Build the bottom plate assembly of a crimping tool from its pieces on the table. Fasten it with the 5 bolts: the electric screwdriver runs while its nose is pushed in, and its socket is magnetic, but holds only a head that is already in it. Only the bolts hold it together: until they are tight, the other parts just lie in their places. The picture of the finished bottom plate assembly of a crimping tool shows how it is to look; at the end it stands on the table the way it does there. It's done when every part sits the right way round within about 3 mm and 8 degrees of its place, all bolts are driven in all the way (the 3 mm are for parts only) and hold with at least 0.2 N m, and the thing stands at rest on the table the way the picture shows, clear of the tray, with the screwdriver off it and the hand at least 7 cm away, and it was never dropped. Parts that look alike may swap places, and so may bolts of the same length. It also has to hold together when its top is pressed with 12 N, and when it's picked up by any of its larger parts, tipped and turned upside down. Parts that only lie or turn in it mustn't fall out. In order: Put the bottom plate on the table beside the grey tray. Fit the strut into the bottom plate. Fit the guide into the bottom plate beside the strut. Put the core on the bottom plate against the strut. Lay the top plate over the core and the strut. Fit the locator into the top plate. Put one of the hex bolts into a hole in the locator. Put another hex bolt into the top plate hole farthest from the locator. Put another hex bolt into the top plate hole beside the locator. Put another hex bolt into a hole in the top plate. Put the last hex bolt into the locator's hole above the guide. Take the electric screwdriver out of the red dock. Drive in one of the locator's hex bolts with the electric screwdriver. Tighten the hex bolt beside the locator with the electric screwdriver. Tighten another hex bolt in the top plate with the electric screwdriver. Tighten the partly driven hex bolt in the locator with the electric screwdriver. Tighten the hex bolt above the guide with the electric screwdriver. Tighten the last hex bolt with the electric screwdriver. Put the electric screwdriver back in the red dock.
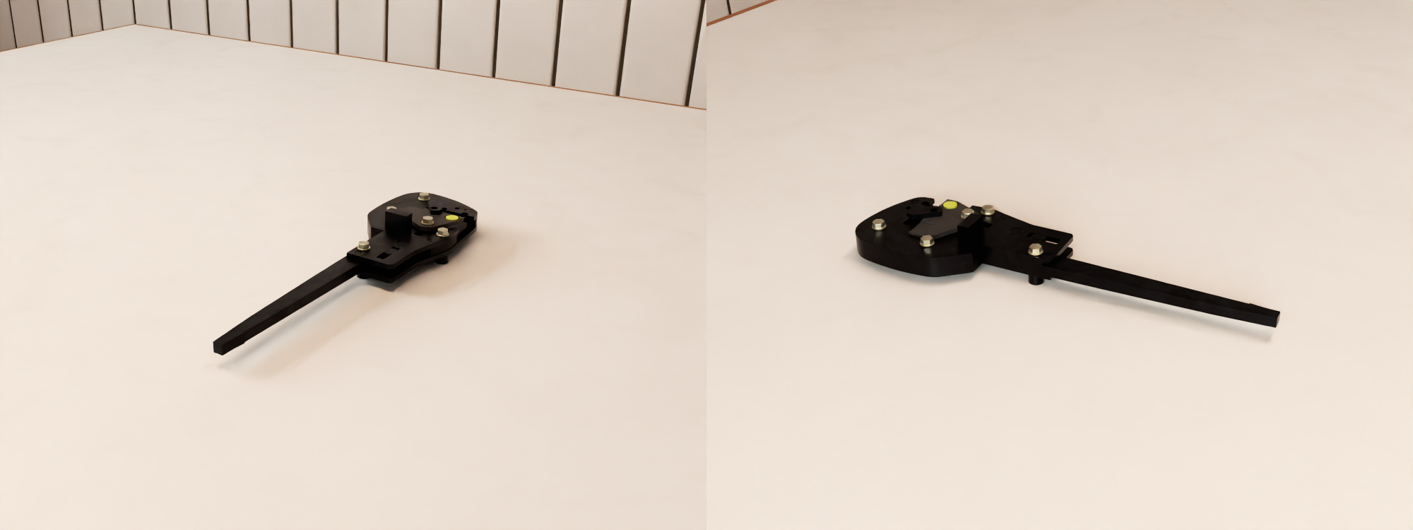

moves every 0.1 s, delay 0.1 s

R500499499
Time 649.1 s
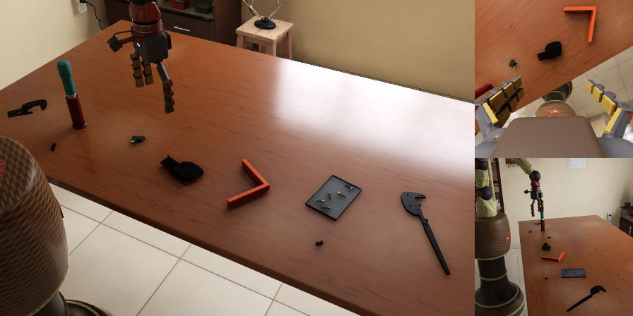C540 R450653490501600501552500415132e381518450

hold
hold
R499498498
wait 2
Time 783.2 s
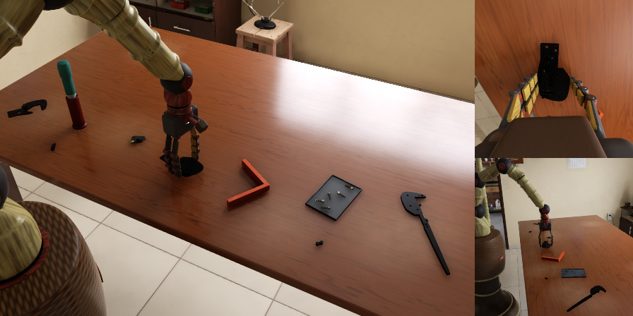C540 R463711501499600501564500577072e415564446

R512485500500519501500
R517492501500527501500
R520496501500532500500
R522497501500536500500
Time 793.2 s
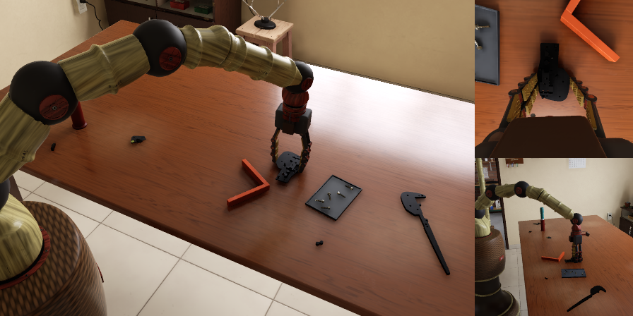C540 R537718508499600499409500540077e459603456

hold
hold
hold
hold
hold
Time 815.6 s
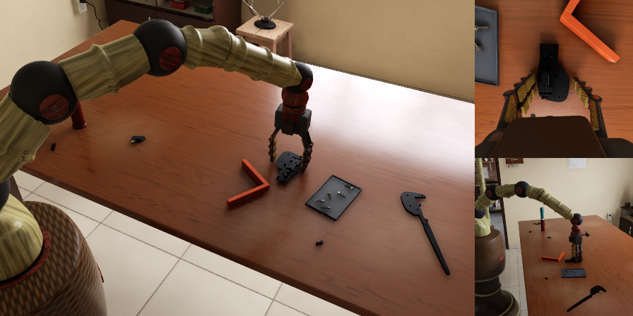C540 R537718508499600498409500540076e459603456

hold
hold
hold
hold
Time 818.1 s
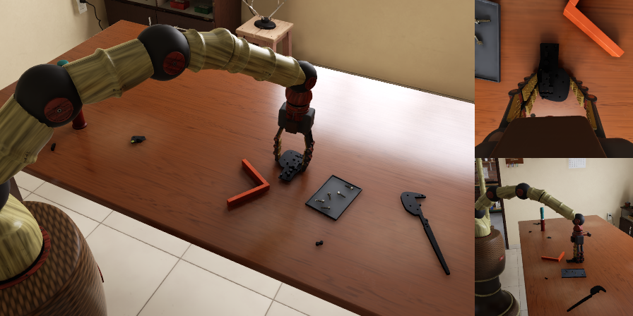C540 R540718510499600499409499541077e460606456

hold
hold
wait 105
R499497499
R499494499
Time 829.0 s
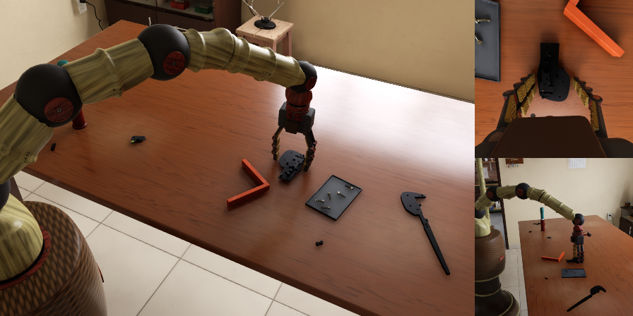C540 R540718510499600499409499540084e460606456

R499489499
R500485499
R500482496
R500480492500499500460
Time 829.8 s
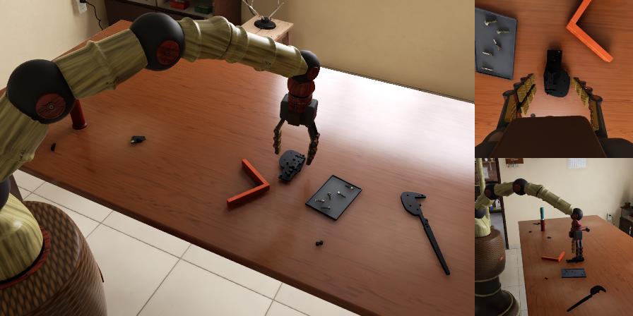C540 R540708503499600499407500537080e459596450

R506497445500493500460
R506497443500493500460
R505498444499493500500
R505498447499493500500
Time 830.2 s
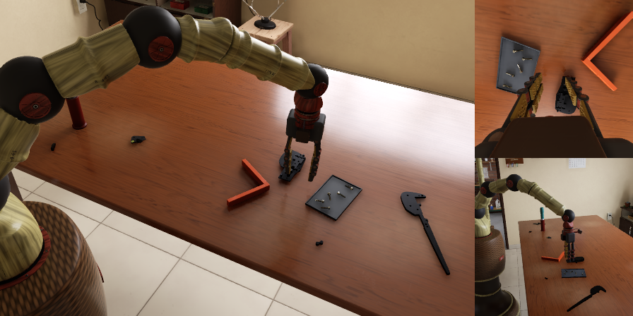C540 R543707480500600500404500528044e459589438

R505498448499493500500
R506497446500493500500
R506496446500493500500
R505497448499494500500
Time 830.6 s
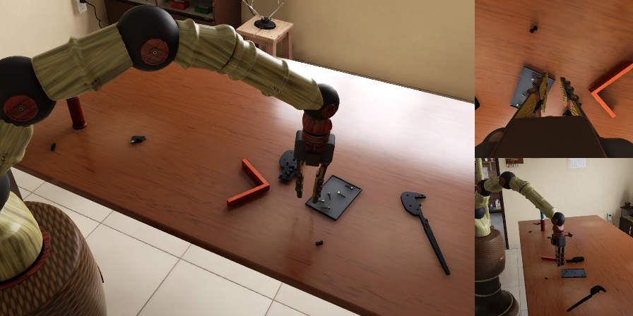C540 R546707458500600500402500518026e460585427

R505498449499494500500
R505498448499493500500
R505498450499493500500
R504498457499494500500
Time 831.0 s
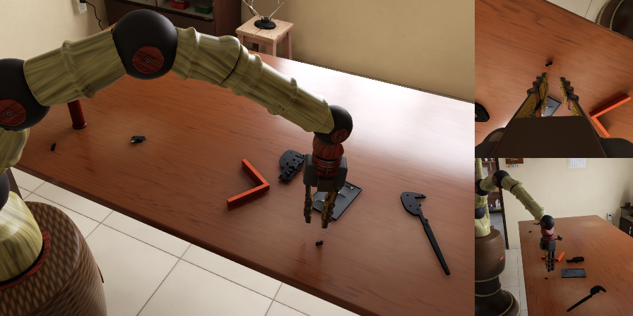C540 R548707436500600499400500508026e461584417

R503498468500496500500
R502498478500497500500
R501497488
R500497495
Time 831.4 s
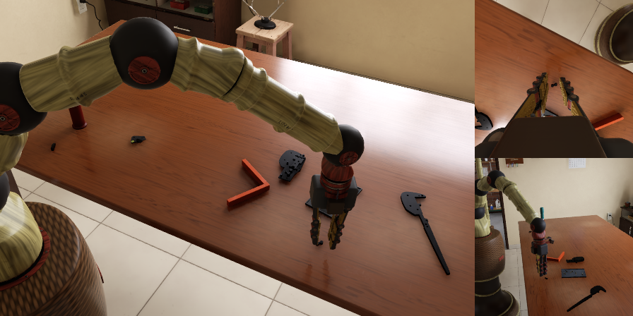C540 R550707424499600500400499502026e462583411

hold
hold
hold
hold
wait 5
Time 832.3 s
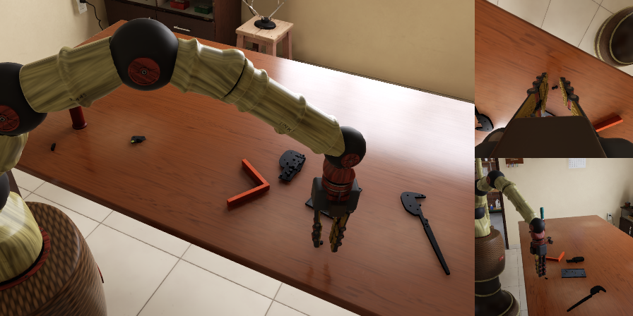C540 R550707423500600499400500502026e462583411

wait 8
R499501502
R499504505
R498508510
R498511513
R498514515
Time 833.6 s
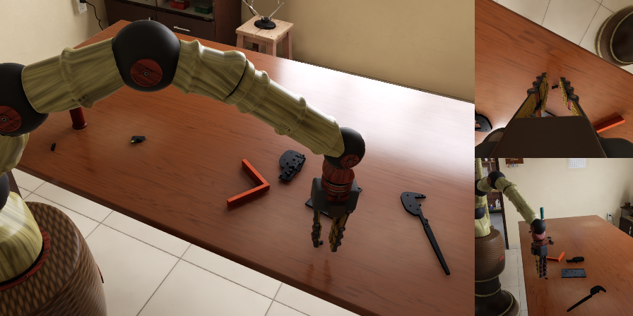C540 R550709426500600499400500502026e463586413

R498514514
R498512511500499499500
R498511508
R499508504
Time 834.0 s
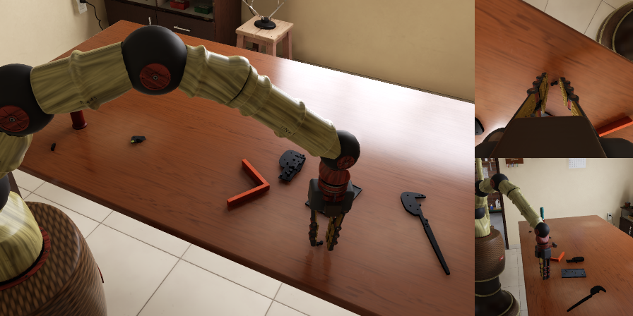C540 R550716431500600499400500502026e464589416

R499506501500500500500
R499503500
R498501500
R499500500
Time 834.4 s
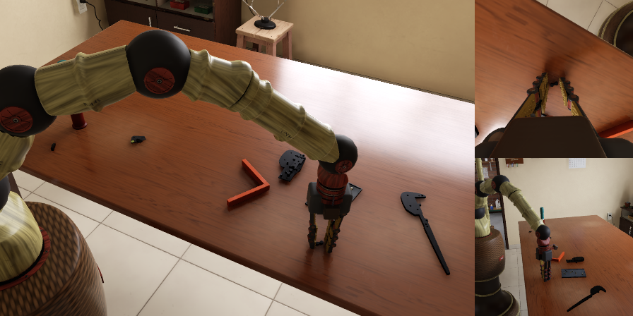C540 R550719432500600499400500501026e465590416

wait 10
R498499500
R498498500
R499497500
R499496500499501500487
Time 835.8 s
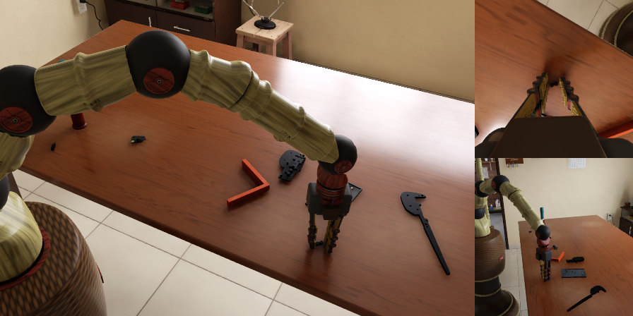C540 R550719432500600499400500501026e465590416

hold
R499497501500500500500
hold
hold
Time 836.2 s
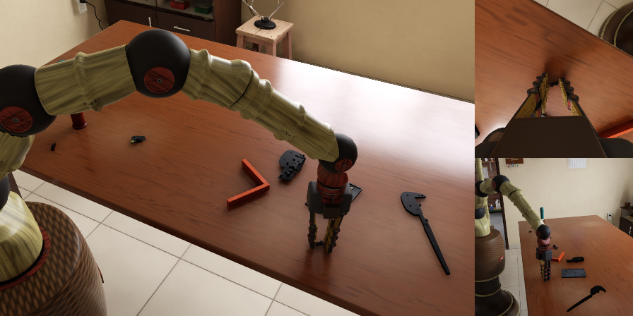C540 R550718432500600498400500502019e465590417

hold
hold
R498498500500500500494
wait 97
R499496500
R499492500
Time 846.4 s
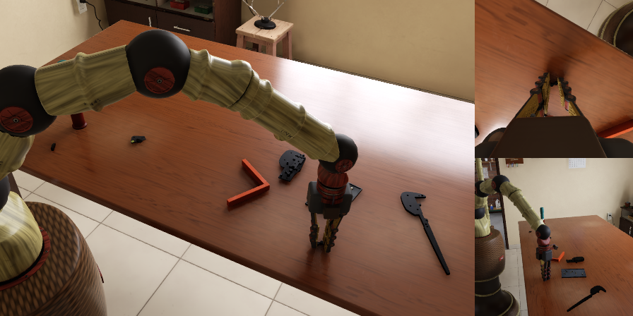C540 R550718432499600499400499502018e465590417

R499486500
R498481502
R497476505
R496476512
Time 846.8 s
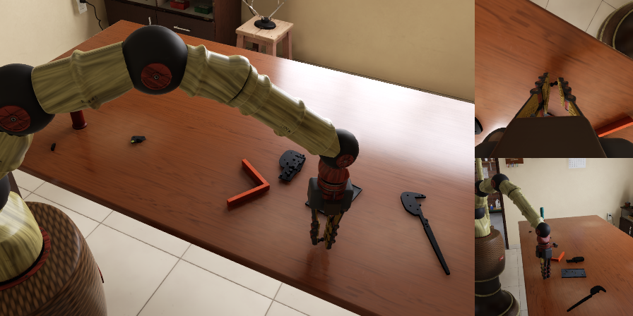C540 R550713432500600499400500502018e463586417

R495481523
R494488535500499500500
R492494545500498500500
R491497552
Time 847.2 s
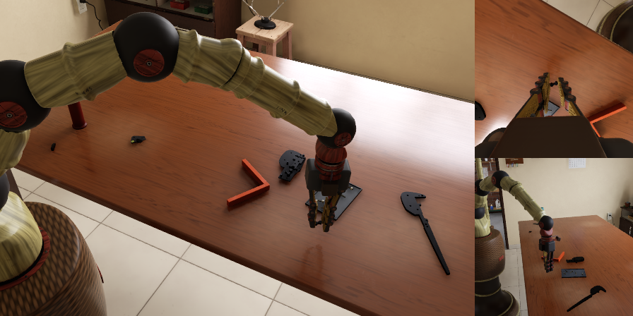C540 R548706443500600499400500501018e461584423

R490498555500499500500
R489497555501499500500
R489497555501499500500
R490498555501498500500
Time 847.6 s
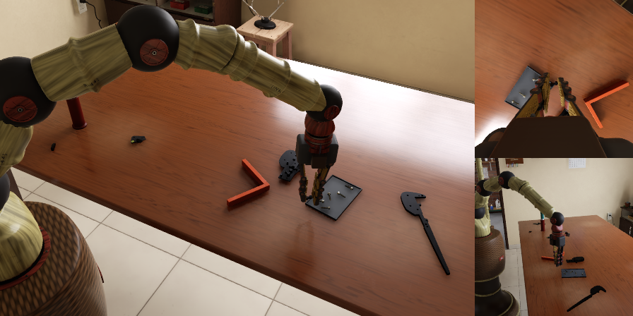C540 R544706466499600498400499499018e459587434

R491498555
R490500553
R491501549501499500500
R491505542
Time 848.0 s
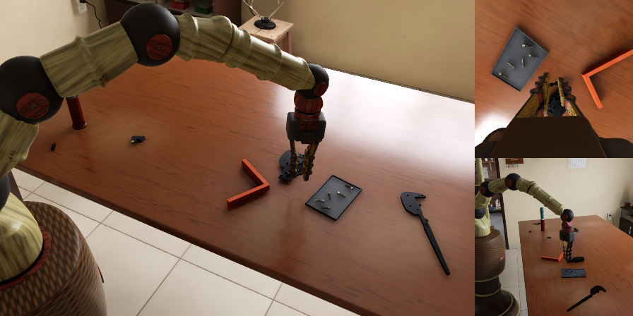C540 R541706488499600498400499498018e458592446

R494509528501499500500
R497511515
R498510504
R499506500
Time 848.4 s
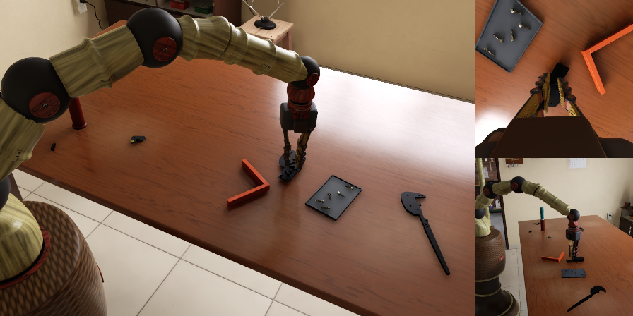C540 R539711499499600498400499496018e458596450

hold
R499499499
hold
hold
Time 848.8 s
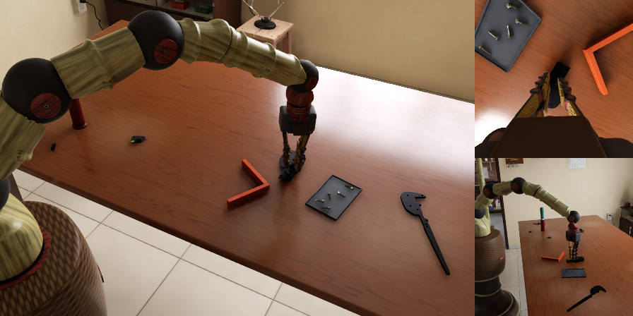C540 R538712499499600499400499496018e459597450

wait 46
R500499498
R499501497
R499502497
R499502498
hold
